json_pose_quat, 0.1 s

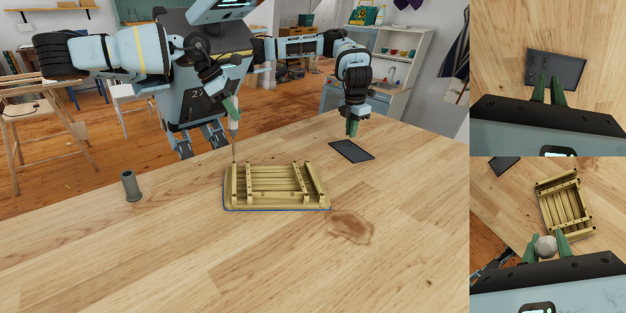R 459 -112 216, 32 40 -86, 78 -63 0, 30. L 575 328 68, 8 8 -99, 95 -32 5, 12. Base. Camera 1019 -490 506, -70 46 -55, 56 83 -1
{"right": {"position": [0.459, -0.112, 0.216], "rotation": [0.114, -0.870, -0.416, -0.240], "gripper": 0.030}, "left": {"position": [0.575, 0.328, 0.068], "rotation": [0.010, -0.809, -0.585, -0.058], "gripper": 0.012}, "base": [0.000, 0.000, 0.000]}

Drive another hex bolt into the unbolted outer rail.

{"right": {"position": [0.460, -0.113, 0.211], "rotation": [0.114, -0.870, -0.416, -0.239], "gripper": 0.000}, "left": {"position": [0.573, 0.344, 0.053], "rotation": [0.003, -0.795, -0.607, -0.009]}}
